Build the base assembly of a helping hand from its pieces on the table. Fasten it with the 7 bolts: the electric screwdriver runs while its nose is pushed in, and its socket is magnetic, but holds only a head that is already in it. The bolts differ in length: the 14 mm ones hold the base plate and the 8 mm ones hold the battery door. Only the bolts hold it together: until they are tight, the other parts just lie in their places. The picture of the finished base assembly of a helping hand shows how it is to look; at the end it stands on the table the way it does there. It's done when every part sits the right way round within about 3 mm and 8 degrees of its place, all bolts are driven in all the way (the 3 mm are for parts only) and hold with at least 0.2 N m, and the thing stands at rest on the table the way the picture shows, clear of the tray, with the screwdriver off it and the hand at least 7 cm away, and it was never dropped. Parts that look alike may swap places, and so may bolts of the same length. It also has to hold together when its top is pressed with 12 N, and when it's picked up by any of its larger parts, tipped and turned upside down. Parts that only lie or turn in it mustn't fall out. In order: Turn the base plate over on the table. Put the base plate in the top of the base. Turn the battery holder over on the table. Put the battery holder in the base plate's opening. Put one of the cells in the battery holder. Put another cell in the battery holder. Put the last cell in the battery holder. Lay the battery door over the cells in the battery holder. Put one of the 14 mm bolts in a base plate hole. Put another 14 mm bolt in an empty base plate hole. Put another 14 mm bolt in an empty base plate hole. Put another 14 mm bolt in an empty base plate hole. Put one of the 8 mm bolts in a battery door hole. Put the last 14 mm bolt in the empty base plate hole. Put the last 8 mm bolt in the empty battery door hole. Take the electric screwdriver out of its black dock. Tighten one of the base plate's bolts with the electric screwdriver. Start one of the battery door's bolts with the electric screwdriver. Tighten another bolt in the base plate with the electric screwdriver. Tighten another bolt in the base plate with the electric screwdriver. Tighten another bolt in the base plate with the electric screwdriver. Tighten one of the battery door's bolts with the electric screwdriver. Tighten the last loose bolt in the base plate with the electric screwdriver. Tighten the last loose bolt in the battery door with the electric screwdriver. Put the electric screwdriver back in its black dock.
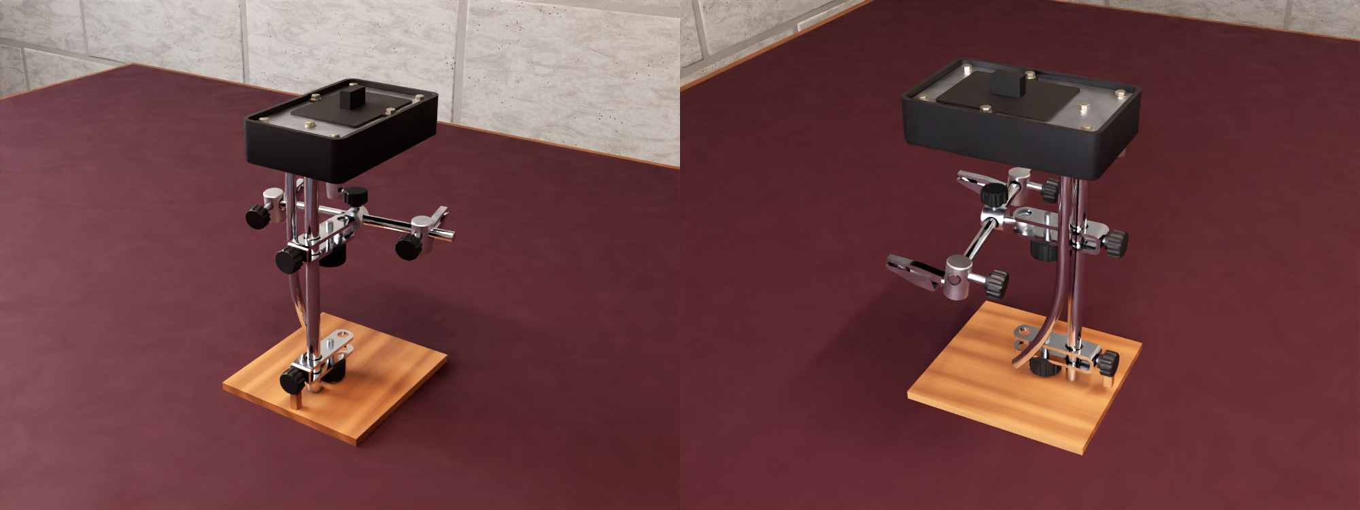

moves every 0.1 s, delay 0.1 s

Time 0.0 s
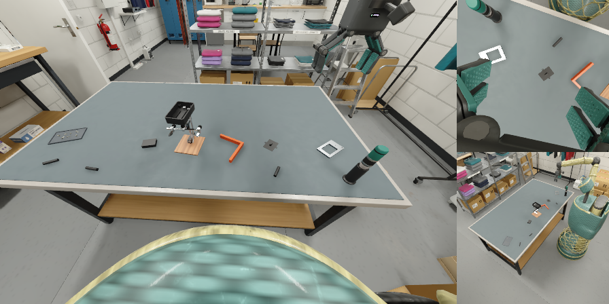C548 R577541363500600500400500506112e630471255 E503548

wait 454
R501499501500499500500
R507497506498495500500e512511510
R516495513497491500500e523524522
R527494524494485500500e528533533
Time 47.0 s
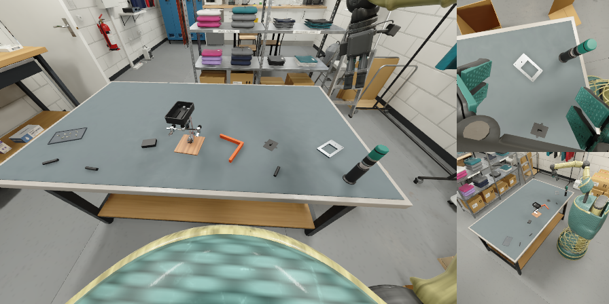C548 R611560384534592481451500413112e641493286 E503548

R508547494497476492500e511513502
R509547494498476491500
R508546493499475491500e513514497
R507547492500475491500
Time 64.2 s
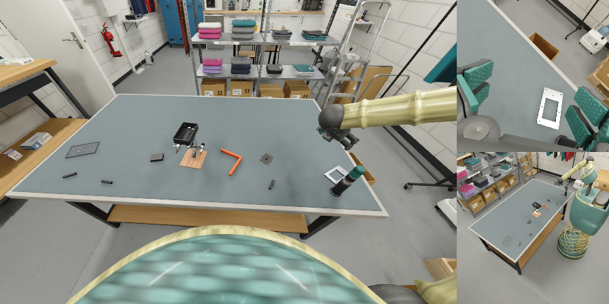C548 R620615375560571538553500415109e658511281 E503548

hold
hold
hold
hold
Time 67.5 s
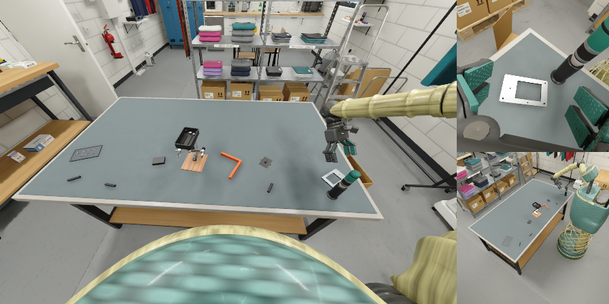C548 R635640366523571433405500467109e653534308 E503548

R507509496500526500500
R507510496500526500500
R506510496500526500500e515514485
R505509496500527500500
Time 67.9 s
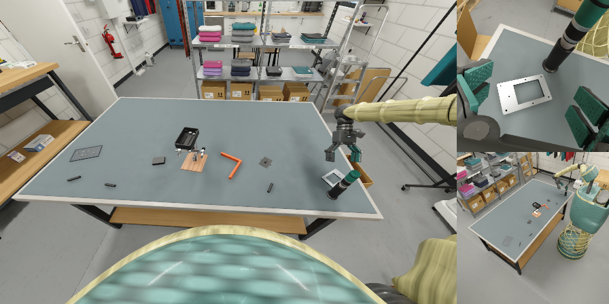C548 R638645364495570429400500507109e658540304 E503548

R506509496501527500500
R507509496501526500500
R507509497500526500500e517513476
R506509497500526500500
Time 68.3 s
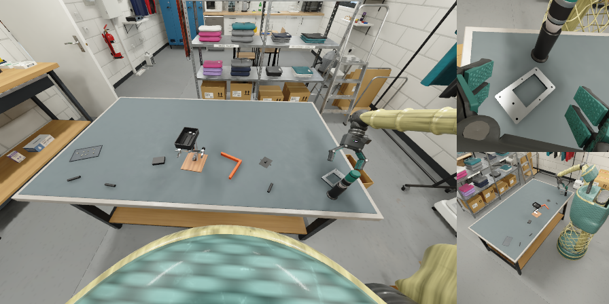C548 R642649362464571439414500551109e667547293 E503548

R506509497500526500500
R506508498500525500500
R505507498501523500500e516512471
R503505499501517500500
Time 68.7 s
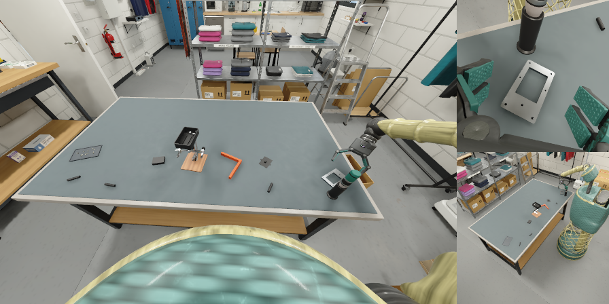C548 R644653362446571455436501577109e672549285 E503548

R502504499501511501500
hold
R499500500500501500500
hold
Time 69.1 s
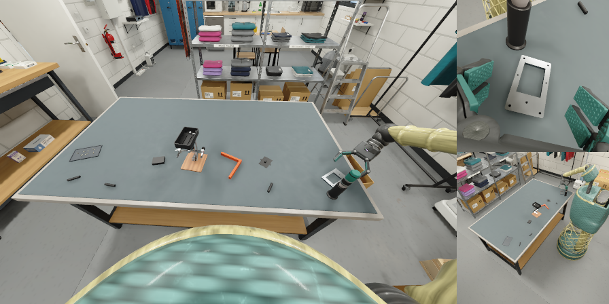C548 R645655361438570466451499587109e675552278 E503548

R498499499
hold
hold
hold
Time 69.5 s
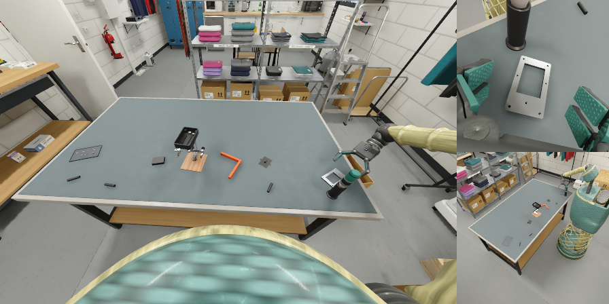C548 R645655361438570466451500587109e675552278 E503548

hold
hold
hold
R499499500
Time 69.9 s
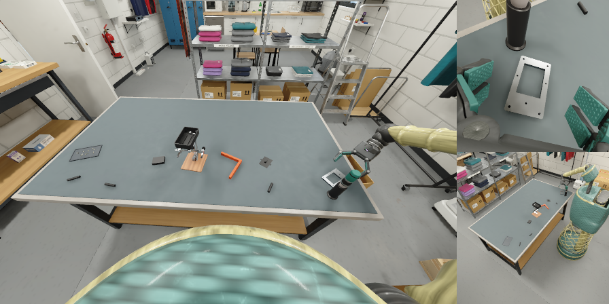C548 R645655361438570466451500587109e675552278 E503548

hold
hold
hold
hold
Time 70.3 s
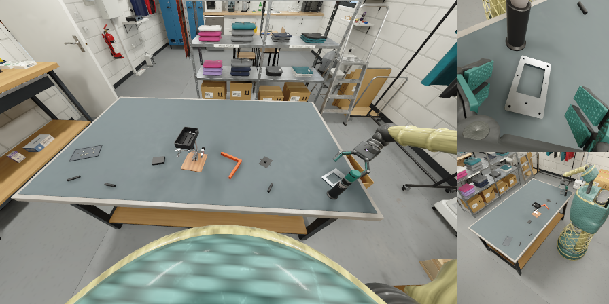C548 R645655361438570466451500587109e675552278 E503548

hold
hold
hold
hold
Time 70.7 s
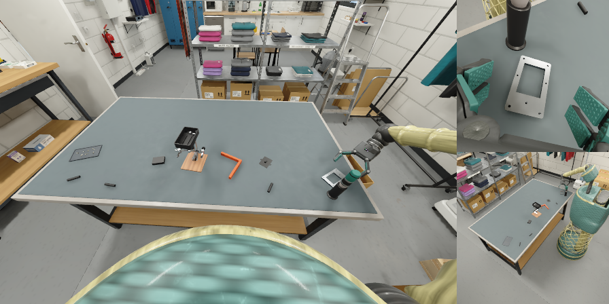C548 R645655361438570466451500587109e675552278 E503548

hold
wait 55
R499500499500500499494
R496503498
R492507496500500499487
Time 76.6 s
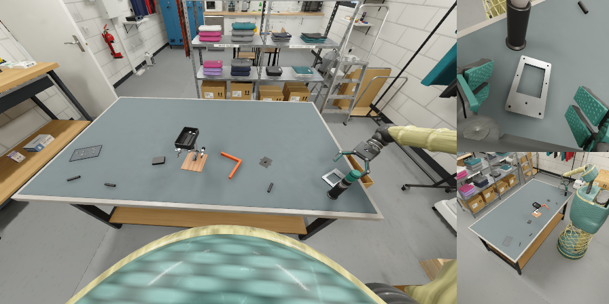C548 R645655361438571466451500587105e675552278 E503548

R490509496
R490510496500500500494
R490510495
R490509495500500500495
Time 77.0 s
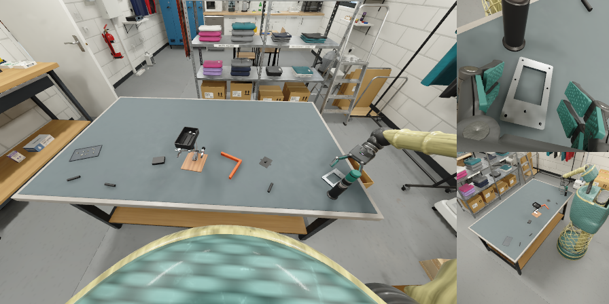C548 R641659359439571465451500587089e675553278 E503548

R491508496
R492507496
R495504498
R498501499
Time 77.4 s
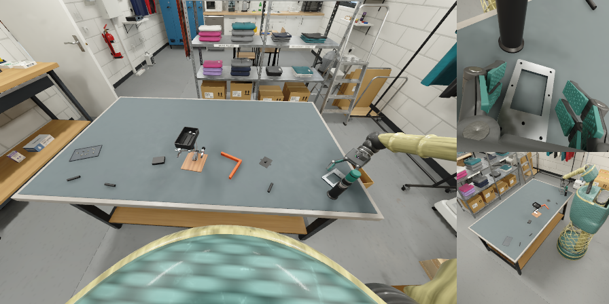C548 R638663357439571465451500587083e675554278 E503548

hold
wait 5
R499499500500500500472
hold
hold
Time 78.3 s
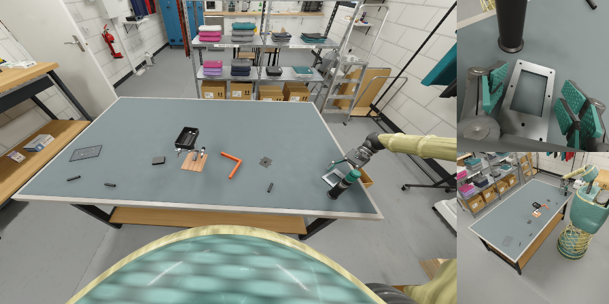C548 R638663357439571465451500587069e675554278 E503548

hold
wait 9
R499498500501500499500
R497494503503500495500
R494487506506500490500
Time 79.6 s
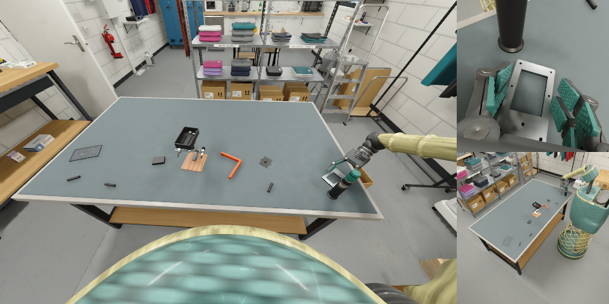C548 R638663357439571466451500587069e675553278 E503548

R491479509510500484500
R488474510512500479500
R486475511513500477500e495467488
R485481511513500477500
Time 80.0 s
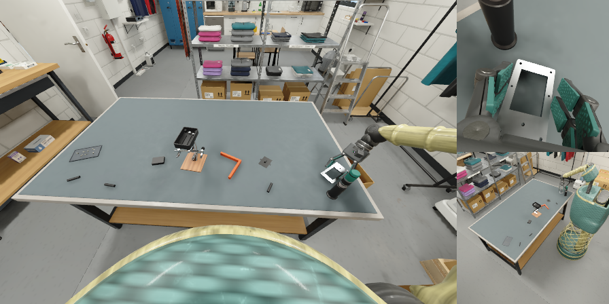C548 R633656361457587476451500587069e674543273 E503548

R486490512512500476500
R488496513513500476500e476457519
R489500513513500476500
R490501512513500476500e460455534
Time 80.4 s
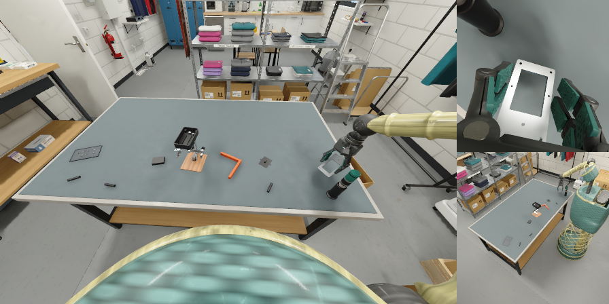C548 R628652366491599495451500587069e667526276 E503548

R491503512513500476500
R492504513513500477500e446463548
R491502514513500477500e449476548
R491501513513500476500
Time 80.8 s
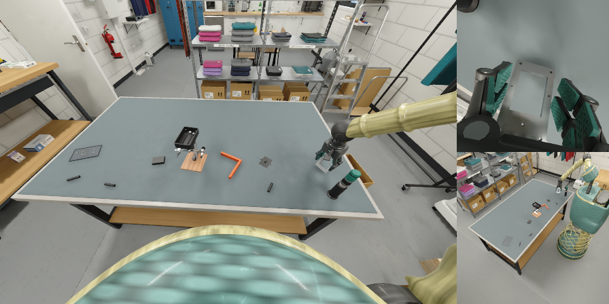C548 R625653372526596514452500587069e647507294 E503548

R493504510512500477500
R495505509511499480500
R497506506509499484500
R498505502506500490500
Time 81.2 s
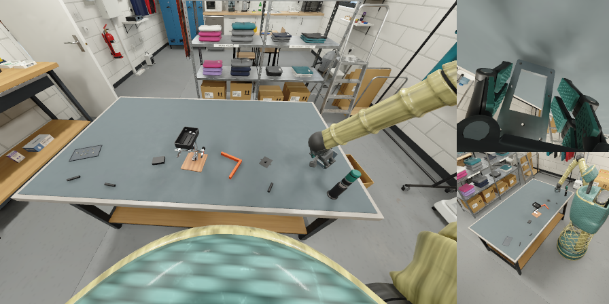C548 R622654377556576532451500587069e628506315 E503548

R499502500503500495500
hold
hold
hold
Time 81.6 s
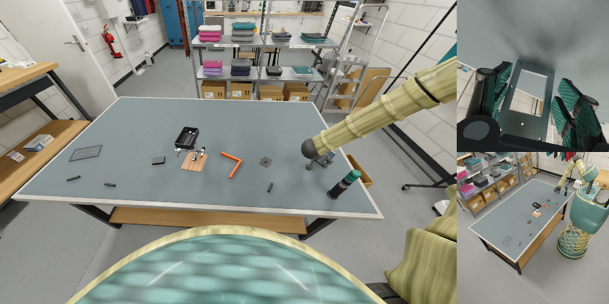C548 R622656377561571535451500587069e626508318 E503548

hold
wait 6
R499501500
R499503500
R500502500
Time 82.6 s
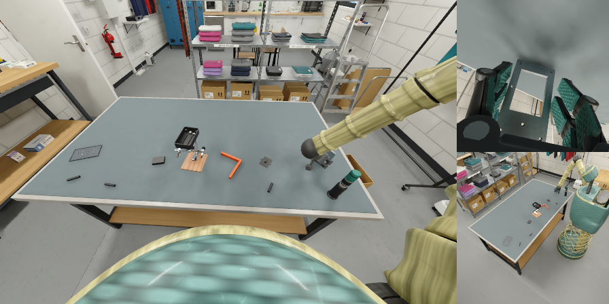C548 R622656378561571535451500587069e626508318 E503548

R500501500500500500514
hold
hold
hold
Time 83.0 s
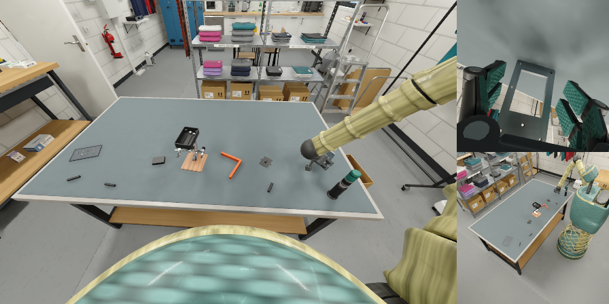C548 R622657378561571534451500587083e626509319 E503548

hold
hold
hold
hold
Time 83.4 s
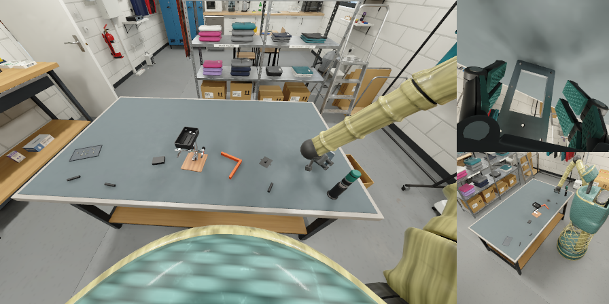C548 R622657378561571535451500587083e627509319 E503548

hold
hold
hold
hold
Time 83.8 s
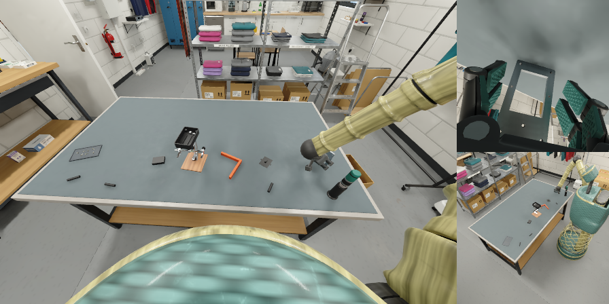C548 R622657378561571535451500587083e627509319 E503548

hold
R500499500500500500505
R501498501499501503500
R503496502496501507507
R506494503492500513500
R508492503489500519503
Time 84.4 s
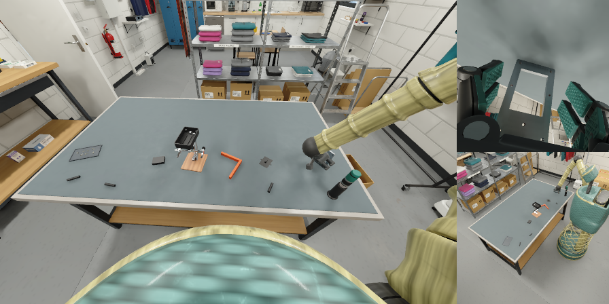C548 R623656378556577531452500587090e631506313 E503548

R508492503488500521500
R506493504488500522500e531502468
R505494504487500523500
R506495503487500524500e548532468
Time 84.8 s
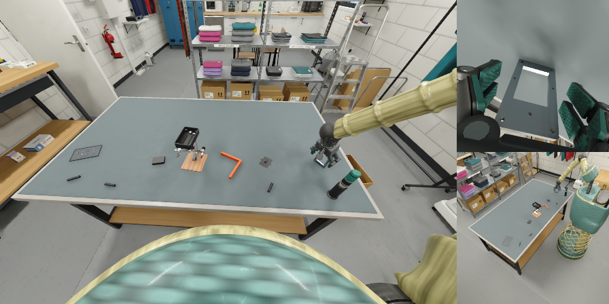C548 R626653380532593517452500587093e639505302 E503548

R505498503487500525500
R504500502486500525500
R504501502486500524500e534550487
R504503503487500524497
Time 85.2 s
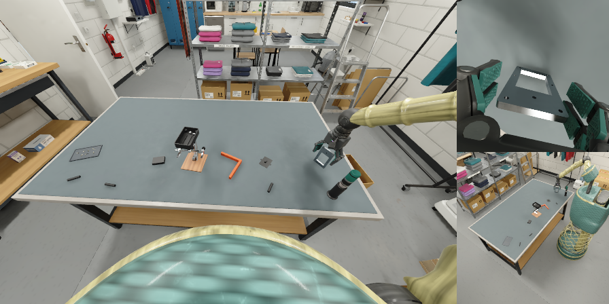C548 R628652381497600498452500587093e658521291 E503548

R505505502487500524500
R506507503487500524493
R507508503487500524500
R507508503487500522500
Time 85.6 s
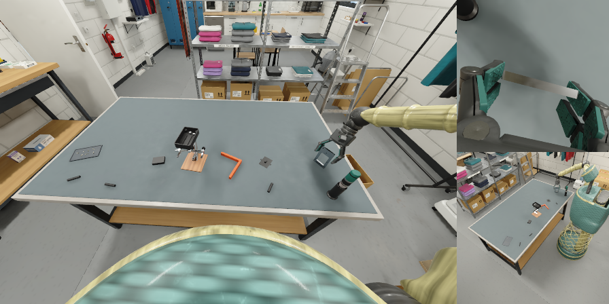C548 R631654383459588477451500587085e665544294 E503548

R506507502490500518500e498532517
R503505501493500513500
R501502500496500507500
R499500500498500502503
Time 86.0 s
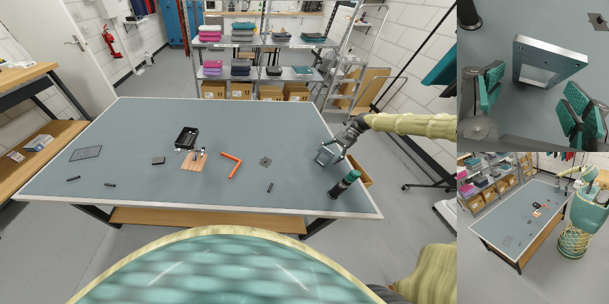C548 R633657384440573467451500587085e665553299 E503548

R499500499499500500503
R499500499500500500495
hold
hold
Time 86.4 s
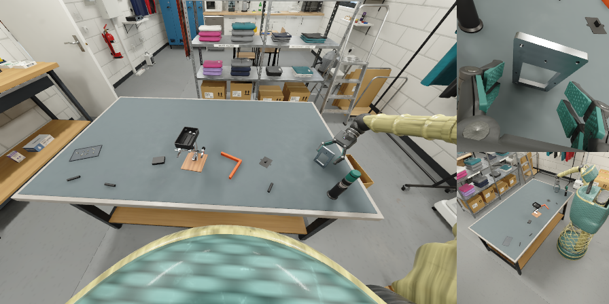C548 R633657384439571466451500587088e664554300 E503548

hold
R499499500
hold
hold
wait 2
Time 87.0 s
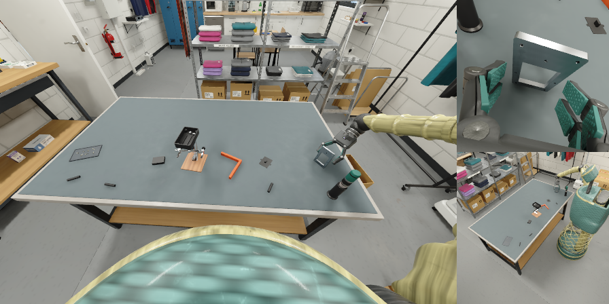C548 R633657384439571466451500587083e664554300 E503548

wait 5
R501499501
hold
R501499501
R500499500
hold
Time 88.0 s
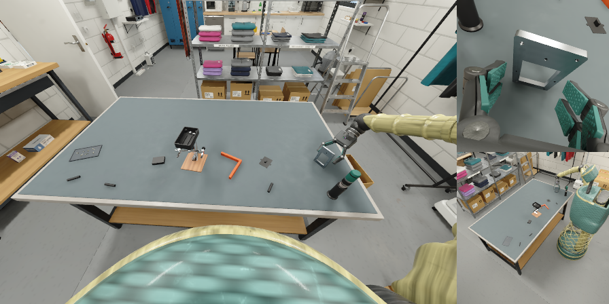C548 R634657384439571466451500587083e664554301 E503548

hold
Re497495503
hold
hold
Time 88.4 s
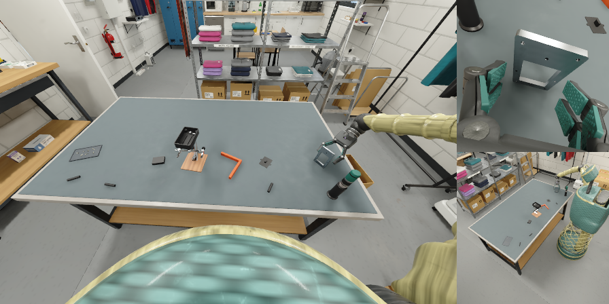C548 R634657384439571466451500587083e664553301 E503548

hold
R500499500500500500472
hold
hold
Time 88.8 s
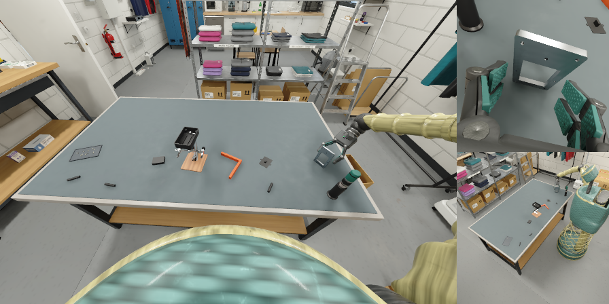C548 R634657384439571466451500587070e663553301 E503548

hold
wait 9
R499499499501500498500
R500497499502500495500
R500495500505500490500
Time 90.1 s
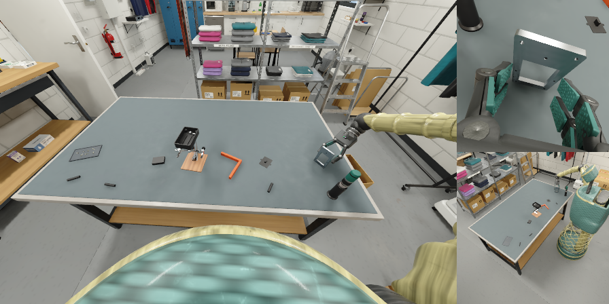C548 R634656384441574467451500587068e664551300 E503548

R500494500508500485500
R500494500510500482500
R499494499512500480500
R499495499512500479500e497467485
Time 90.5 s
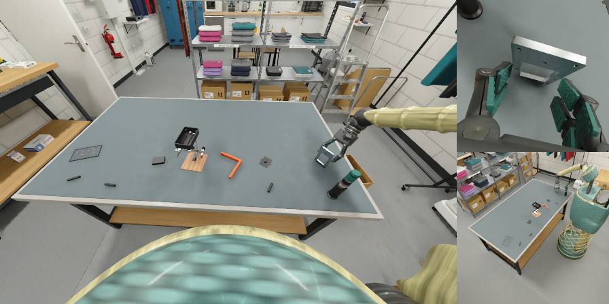C548 R634654384459589477452500587068e664542296 E503548

R498497499512500478500
R498499499512500478500
R497500499512500478500e475457506
R496500499511500478500
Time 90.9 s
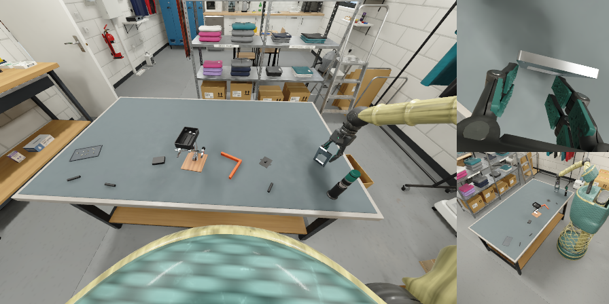C548 R634654384495600497452500588055e657521293 E503548

R496499498512500477500e455452523
R500499500498500505500
R501499501
hold
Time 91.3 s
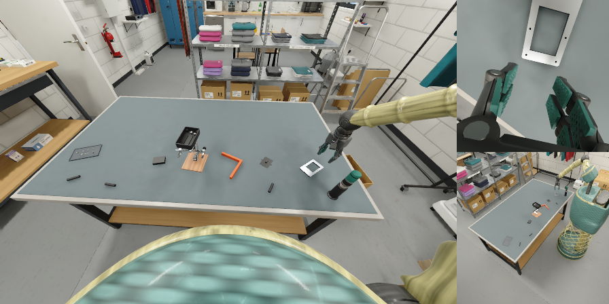C548 R635653383503600502452500588055e653514296 E503548

hold
hold
hold
hold
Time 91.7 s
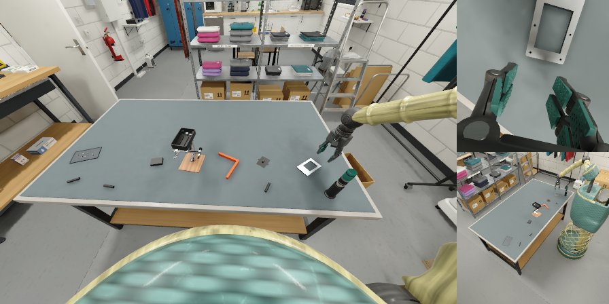C548 R628655384498600500452499588055e647518295 E503548

hold
hold
hold
hold
